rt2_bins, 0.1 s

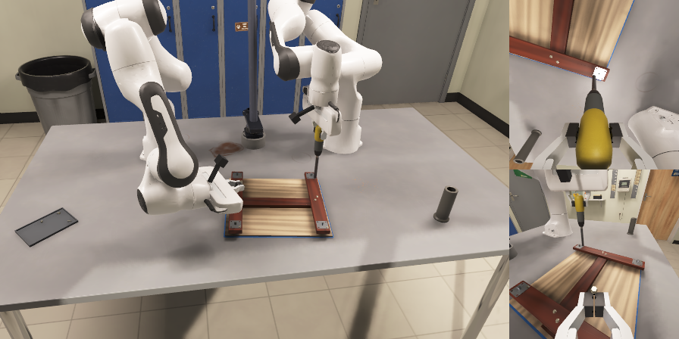R 483 -124 899, -33 93 -14, 94 33 0, 2. L 324 163 975, 0 2 -100, -99 -17 0, 34. Camera 1417 -241 1576, -82 14 -55, 16 99 2

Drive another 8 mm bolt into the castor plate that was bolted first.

0 128 128 128 128 128 128 254 128 128 128 128 128 128 254
